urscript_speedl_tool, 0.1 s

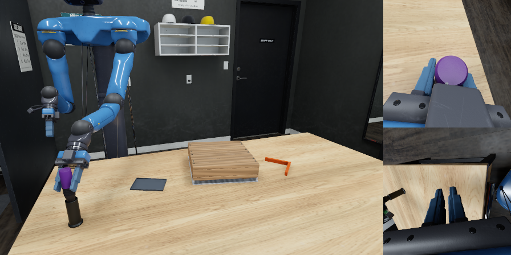R -719 367 1079, 13 86 -50, -35 51 79, 12. L -413 402 646, 2 64 -77, -100 1 -2, 41. Base. Camera 1317, 0 30 95, 100 1 0

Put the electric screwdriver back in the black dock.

speedl(in_tool([0.000, 0.000, 0.000, 0.00, 0.00, 0.00]), a=5) # right
rq_move(223) # right
speedl(in_tool([0.000, 0.000, 0.000, 0.00, 0.00, 0.00]), a=5) # left
rq_move(66) # left
set_base([0.000, 0.000, 0.00])
